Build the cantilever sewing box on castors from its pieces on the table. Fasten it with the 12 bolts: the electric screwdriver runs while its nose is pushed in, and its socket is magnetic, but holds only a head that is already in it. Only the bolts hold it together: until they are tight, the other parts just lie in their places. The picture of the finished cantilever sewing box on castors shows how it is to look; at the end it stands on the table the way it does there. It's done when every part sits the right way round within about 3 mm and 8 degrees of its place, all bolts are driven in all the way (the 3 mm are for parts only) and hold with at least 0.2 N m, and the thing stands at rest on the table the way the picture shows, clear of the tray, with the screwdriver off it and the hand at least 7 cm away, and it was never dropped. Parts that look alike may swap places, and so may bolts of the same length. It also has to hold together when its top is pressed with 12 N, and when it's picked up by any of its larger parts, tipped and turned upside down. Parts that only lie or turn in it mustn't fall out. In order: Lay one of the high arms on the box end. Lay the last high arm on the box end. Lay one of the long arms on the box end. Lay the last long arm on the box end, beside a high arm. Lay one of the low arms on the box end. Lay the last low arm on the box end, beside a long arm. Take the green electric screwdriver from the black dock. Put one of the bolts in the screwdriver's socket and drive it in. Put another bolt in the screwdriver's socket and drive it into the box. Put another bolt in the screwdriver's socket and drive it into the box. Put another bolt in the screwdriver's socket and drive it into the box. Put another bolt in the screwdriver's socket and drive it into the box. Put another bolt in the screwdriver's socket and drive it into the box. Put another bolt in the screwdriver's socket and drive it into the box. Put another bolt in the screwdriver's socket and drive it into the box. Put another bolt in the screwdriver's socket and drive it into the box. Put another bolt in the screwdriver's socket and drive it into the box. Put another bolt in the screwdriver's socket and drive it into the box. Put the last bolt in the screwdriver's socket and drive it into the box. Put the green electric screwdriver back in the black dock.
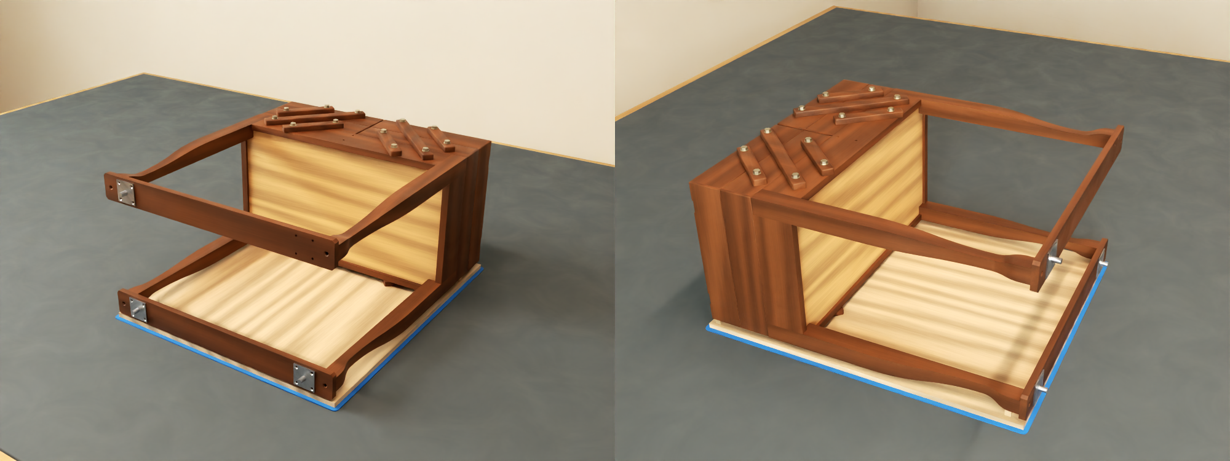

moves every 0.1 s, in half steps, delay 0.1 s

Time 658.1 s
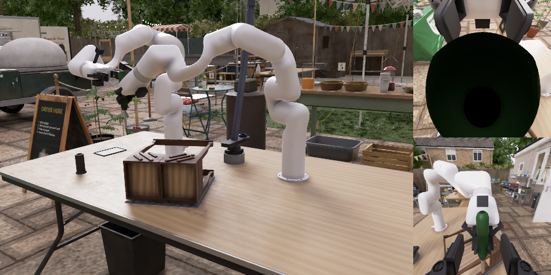C513 R410529630575512434434501425058e456496714 L422549620441562551566501575029e560503613

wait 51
R502500498
R508502492
R517504485
R530504474
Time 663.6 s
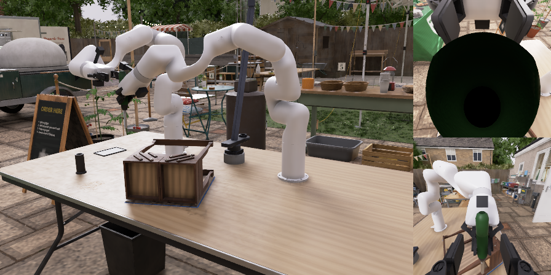C513 R411529629575512434434501425058e456496714 L422549620441562551566501575029e560503613

R538506466
R538506464
R534506470500502500500
R525502479
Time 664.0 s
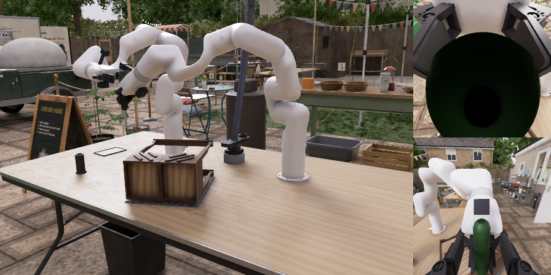C513 R418530622575512435434501425058e461496712 L422549620441562551566501575029e560503613

R517502487
R506502492
hold
hold
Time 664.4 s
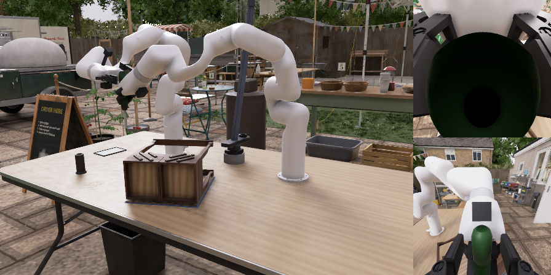C513 R421531620574512434434501425058e464497711 L422549620441562551566501575029e560503613

R500500500500500500460
R500500500500500500460
R500500500500500500460
R500500500500500500460
R500500502500500500460
